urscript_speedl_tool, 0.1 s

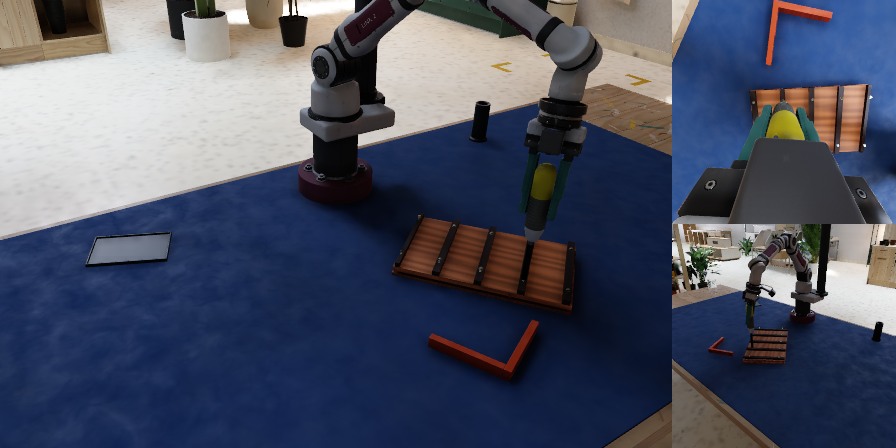R 327 477 818, -10 98 -18, -87 0 49, 33. Camera 653, 0 53 85, 100 -1 0

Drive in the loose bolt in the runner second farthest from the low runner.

speedl(in_tool([0.003, -0.005, 0.016, 0.00, 0.00, 0.00]), a=5)
rq_move(182)
